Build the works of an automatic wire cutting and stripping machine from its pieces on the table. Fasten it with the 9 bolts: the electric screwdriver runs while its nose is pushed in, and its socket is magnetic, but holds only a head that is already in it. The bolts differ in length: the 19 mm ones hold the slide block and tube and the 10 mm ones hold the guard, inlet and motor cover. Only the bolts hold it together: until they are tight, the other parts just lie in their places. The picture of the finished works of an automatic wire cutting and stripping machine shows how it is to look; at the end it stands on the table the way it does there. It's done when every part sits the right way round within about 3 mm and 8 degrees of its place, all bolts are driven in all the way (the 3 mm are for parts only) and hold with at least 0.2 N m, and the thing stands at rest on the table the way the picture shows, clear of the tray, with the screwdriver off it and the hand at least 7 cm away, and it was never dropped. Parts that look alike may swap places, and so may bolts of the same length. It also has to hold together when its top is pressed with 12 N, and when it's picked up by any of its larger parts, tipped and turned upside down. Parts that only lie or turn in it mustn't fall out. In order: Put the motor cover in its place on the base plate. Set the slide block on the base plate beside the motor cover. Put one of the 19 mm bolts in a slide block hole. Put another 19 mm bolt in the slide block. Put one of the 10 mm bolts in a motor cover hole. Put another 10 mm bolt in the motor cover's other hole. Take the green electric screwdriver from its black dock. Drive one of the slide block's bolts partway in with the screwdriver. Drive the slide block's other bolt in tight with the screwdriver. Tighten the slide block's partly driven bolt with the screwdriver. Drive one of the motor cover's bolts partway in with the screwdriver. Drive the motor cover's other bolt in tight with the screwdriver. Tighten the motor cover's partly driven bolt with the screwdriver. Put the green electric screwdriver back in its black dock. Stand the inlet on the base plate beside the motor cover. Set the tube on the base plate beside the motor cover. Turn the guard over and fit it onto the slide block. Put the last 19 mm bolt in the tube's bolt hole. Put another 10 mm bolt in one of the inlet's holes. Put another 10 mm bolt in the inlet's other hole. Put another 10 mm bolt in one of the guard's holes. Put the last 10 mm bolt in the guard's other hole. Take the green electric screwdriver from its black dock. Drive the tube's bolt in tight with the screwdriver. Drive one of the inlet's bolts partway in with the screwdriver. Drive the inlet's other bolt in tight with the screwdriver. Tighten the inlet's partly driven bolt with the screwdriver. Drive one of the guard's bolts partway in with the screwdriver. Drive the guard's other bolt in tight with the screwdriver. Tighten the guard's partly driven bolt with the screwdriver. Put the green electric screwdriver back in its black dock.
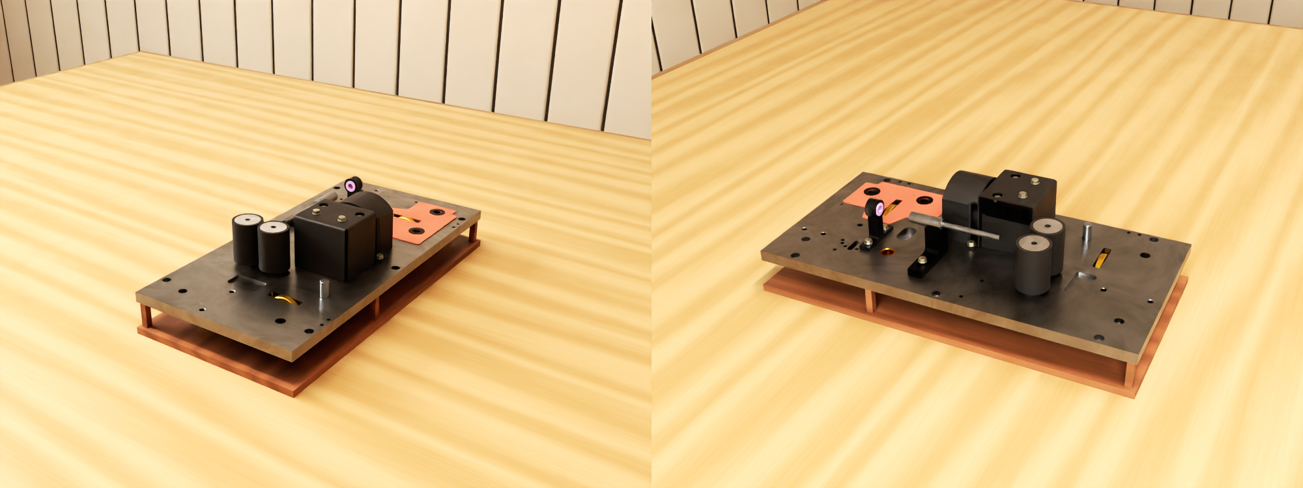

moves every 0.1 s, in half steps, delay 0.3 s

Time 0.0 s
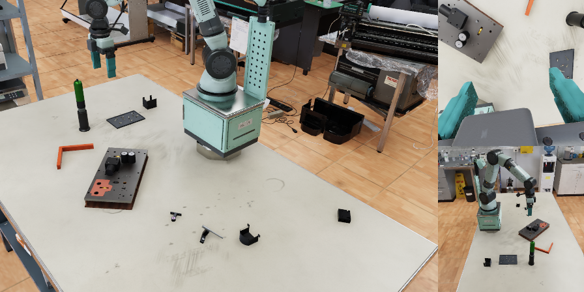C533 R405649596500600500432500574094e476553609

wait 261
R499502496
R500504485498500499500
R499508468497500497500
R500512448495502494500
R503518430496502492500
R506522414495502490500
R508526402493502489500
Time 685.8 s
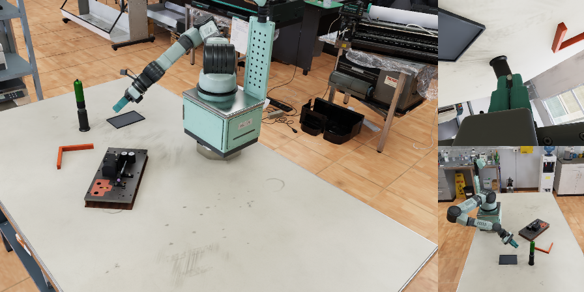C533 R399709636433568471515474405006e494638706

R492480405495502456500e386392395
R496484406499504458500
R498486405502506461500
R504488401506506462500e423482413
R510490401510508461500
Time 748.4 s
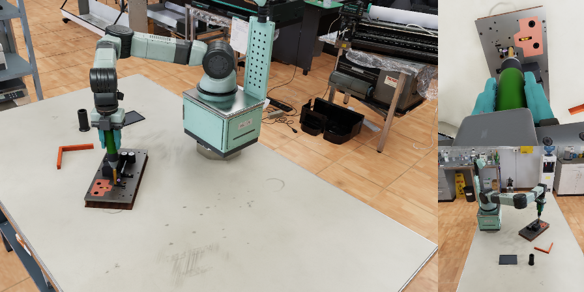C533 R423684528500600501400500503035e417624608

R500506500
hold
hold
hold
R500506500
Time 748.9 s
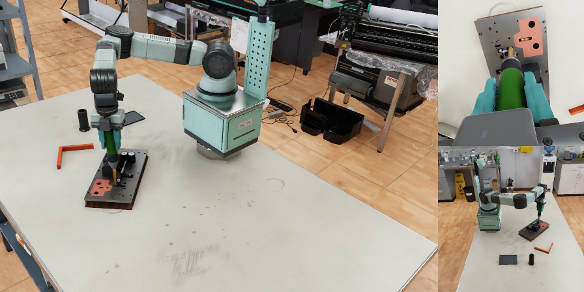C533 R423685527500600501400500503035e417624608

hold
hold
hold
R500506500
Re497512503
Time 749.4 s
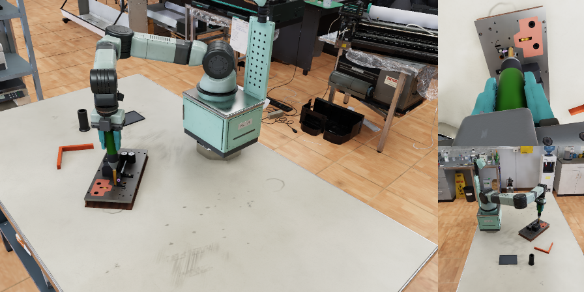C533 R423685527500600501400500503035e417624608

hold
R500506500
hold
hold
hold
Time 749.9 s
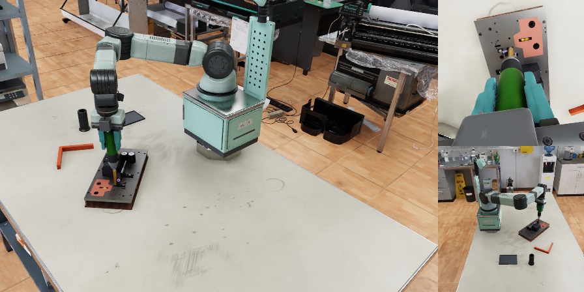C533 R423685527500600501400500503035e417625608

R500506500
hold
hold
R500506500
hold
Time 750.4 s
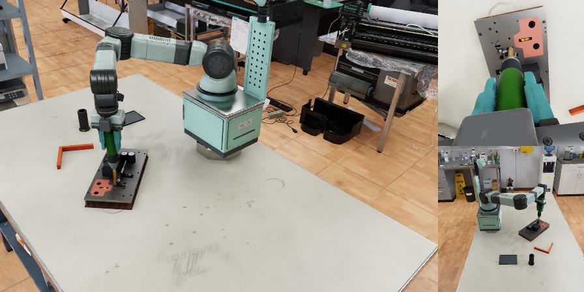C533 R423685527500600501400500503035e417626608

hold
R500506500
hold
hold
R500506500
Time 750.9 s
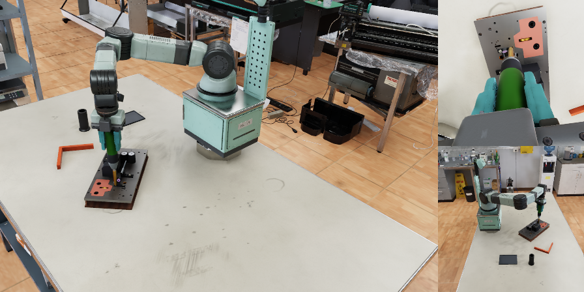C533 R423685527500600501400500503035e417626608

hold
R500506500
hold
R500506500
hold
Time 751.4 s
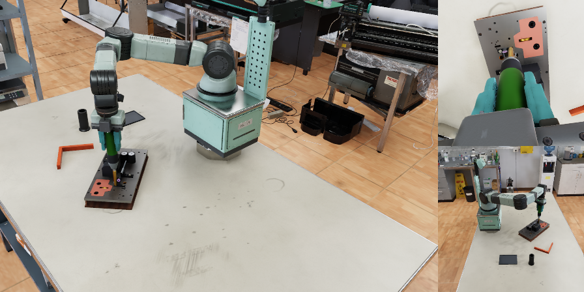C533 R423686527500600501400500503035e417626608

R500506500
hold
R500506500
hold
hold
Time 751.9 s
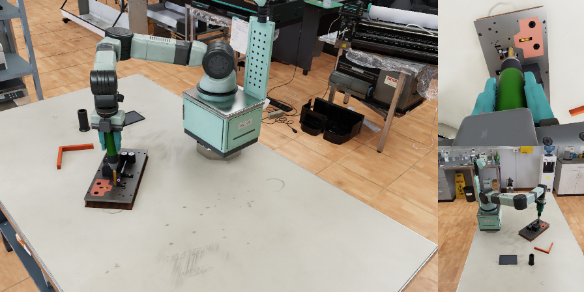C533 R423686527500600501400500502035e417626608

R500506500
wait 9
R500504500
R500500500
R500492500
R500480500
R502462501
R509448499
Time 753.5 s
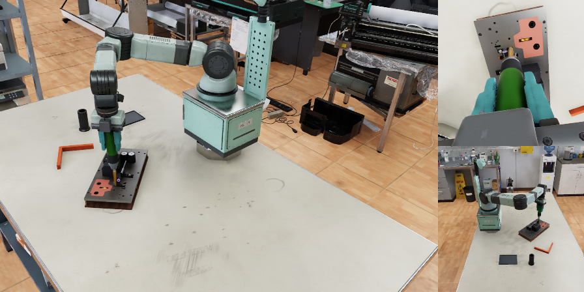C533 R423685527500600501400500503035e417626608

R520456498
R530480499
R532502499
R521522498e497518497
R513530500
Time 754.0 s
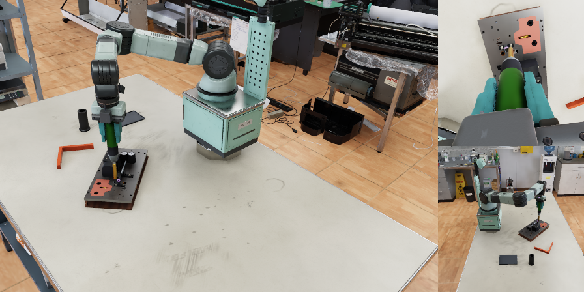C533 R425677527499600501400499503035e418620608

R502524501
R500510500
hold
hold
hold
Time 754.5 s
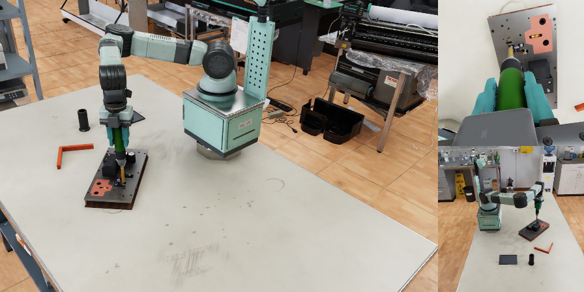C533 R430682527500600501400500503035e417623608

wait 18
R500500500
R498504499
R497506501
R500504500
R500504500
R500504500
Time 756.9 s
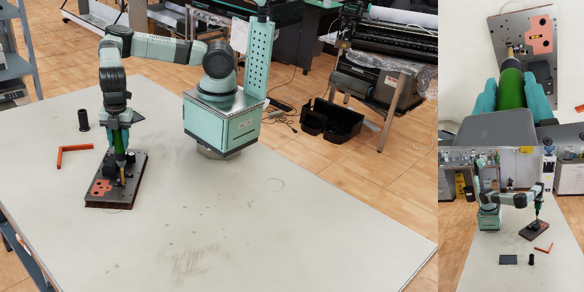C533 R429683527500600501400500503035e417623607

hold
R500500500
R500502500
R500504500
R500498500
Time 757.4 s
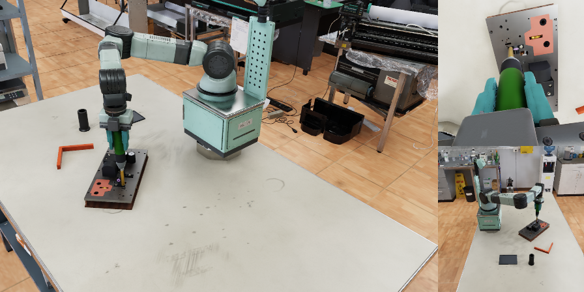C533 R429684527500600501400500503035e417624608

hold
hold
hold
hold
hold
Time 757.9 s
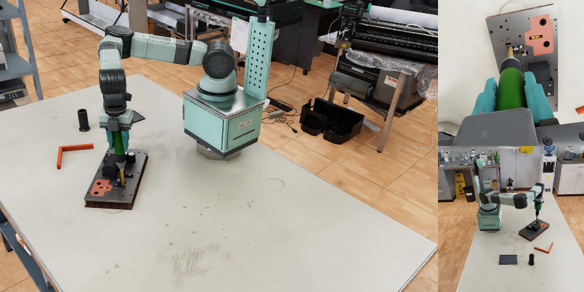C533 R429684527500600501400500503035e417624608

hold
hold
hold
hold
hold
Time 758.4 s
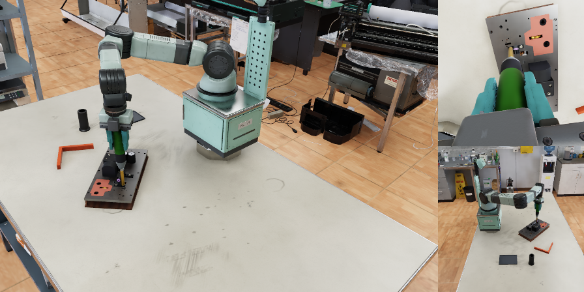C533 R429684527500600501400500503035e417624608

hold
R500500500
hold
R500502500
hold
R500504500
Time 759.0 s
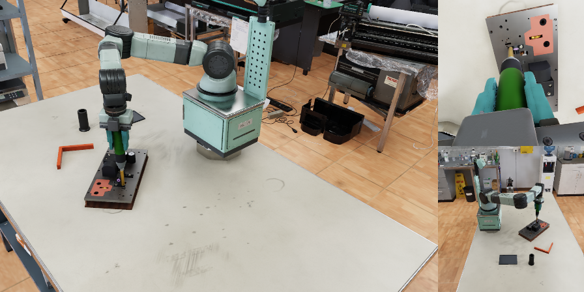C533 R429684527500600501400500503035e417624608

R500506500
R500506500
R500506500
R500508500
hold
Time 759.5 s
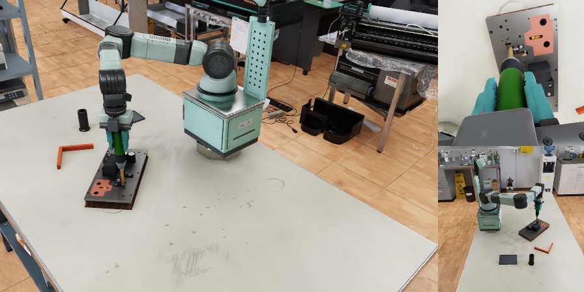C533 R429685527500600501400500503035e417624607

hold
hold
R500506500
hold
hold
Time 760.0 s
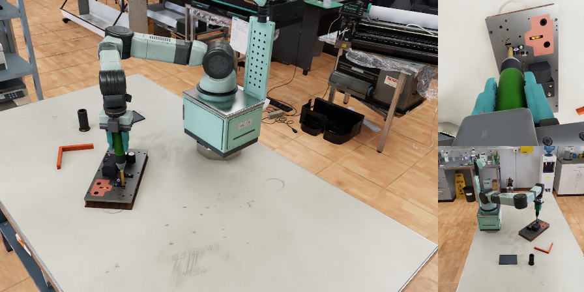C533 R429685527500600501400500503035e417624607

hold
hold
hold
hold
hold
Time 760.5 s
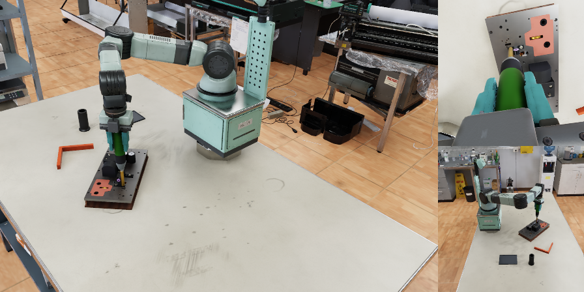C533 R429685527500600501400500503035e417624607

hold
R500506500
hold
hold
hold
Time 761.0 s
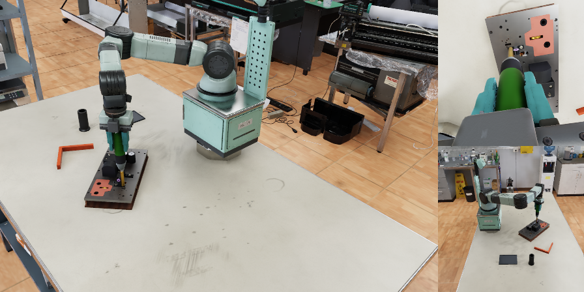C533 R429686527500600501400500503035e417625607

hold
R500506500
hold
hold
hold
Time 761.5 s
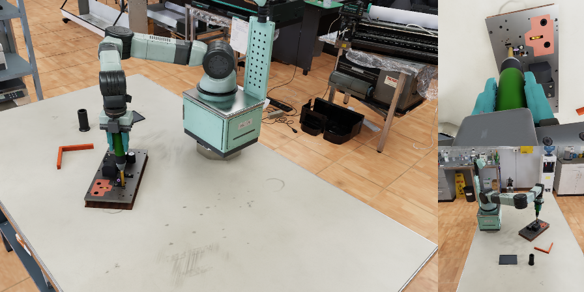C533 R429686527500600501400500503035e417625607

hold
hold
hold
hold
hold
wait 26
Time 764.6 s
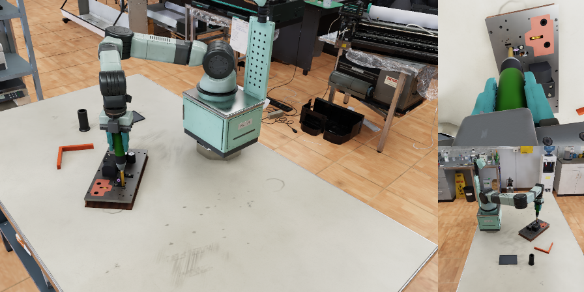C533 R429686527500600501400500503035e417625607

R500504500
R500500500
R500492500
R500480500
R500462500
R501444498
R500436500e506472500
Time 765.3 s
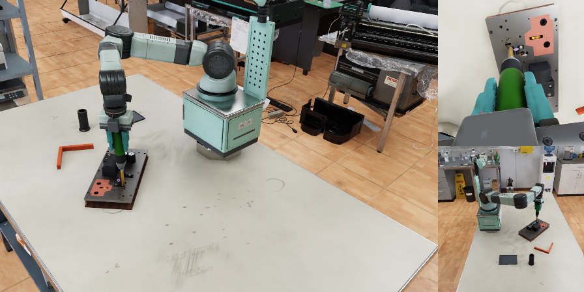C533 R429685527500600501400500503035e417624607

R499432502
R495440509
R490450524
R483466541
R477482560
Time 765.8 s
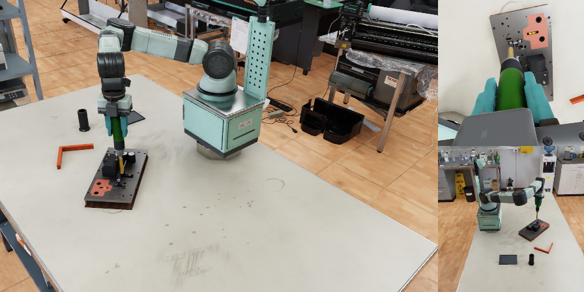C533 R429670528500600501400500503035e419617608

R473494571e500506573
R470498576
R469498572
R471498566e505520564
R477500552e496546545
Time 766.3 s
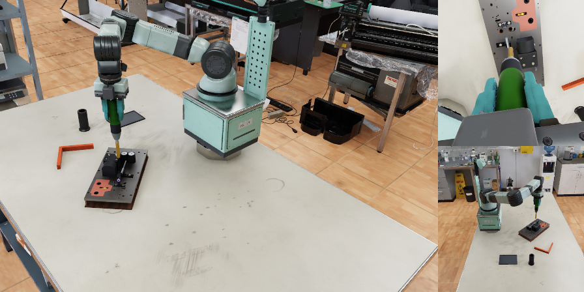C533 R424664542500600500400500503035e419614621

R487502534e494552525
R495502517
R498500506
hold
hold
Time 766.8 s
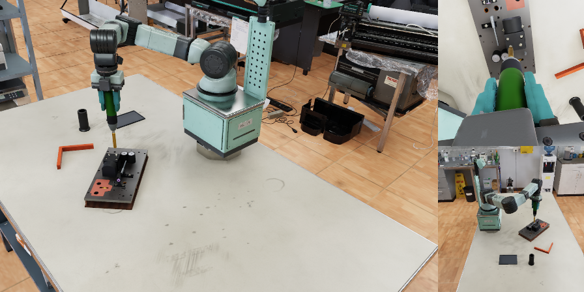C533 R418665555500600500400500503035e420622635

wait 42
R500502500e498510499
R500506500
R501508498
R500510500
R502510501
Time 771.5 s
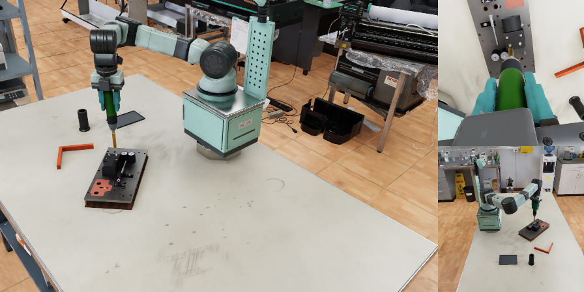C533 R418665556500600501400500503035e419623635

R500510500
R500510500
R500510500
R500508500
R500508500
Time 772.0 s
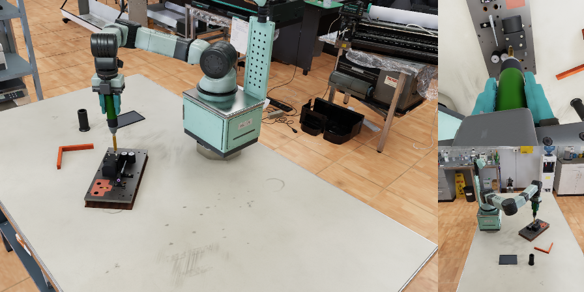C533 R418668556500600501400500503035e419625635

R500508500
R500508500
R500506500
R500504500
R502502501
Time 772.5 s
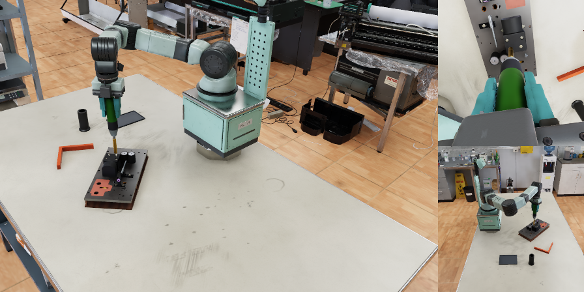C533 R418671556500600501400500503035e419627636

R502502501
R500504500
R498506499
hold
R500506500
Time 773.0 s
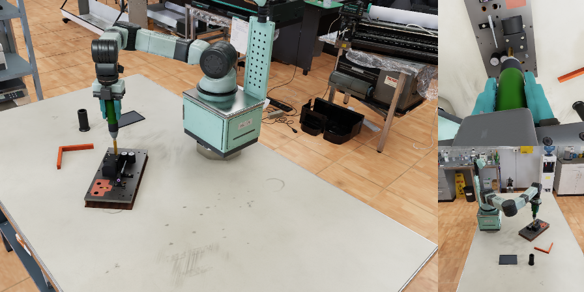C533 R418673556500600501400500503035e419627636

hold
R498506499
hold
R500504500
hold
